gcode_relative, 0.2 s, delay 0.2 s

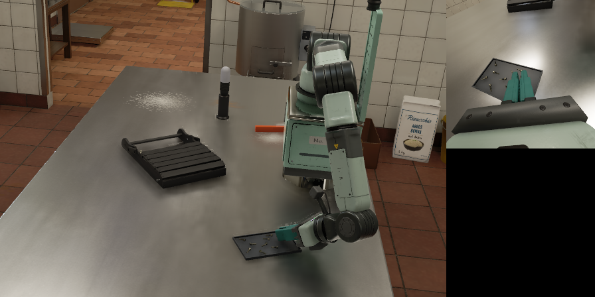R 86 400 29, 70 -50 -51, -59 -81 0, 6. Camera 143 1740 874, 7 -90 -42, -99 -11 6

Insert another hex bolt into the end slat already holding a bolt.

G91 G1 X25.4 Y-3.4 Z20.6 A5.7 B-1.8 C-7.6 S4.9
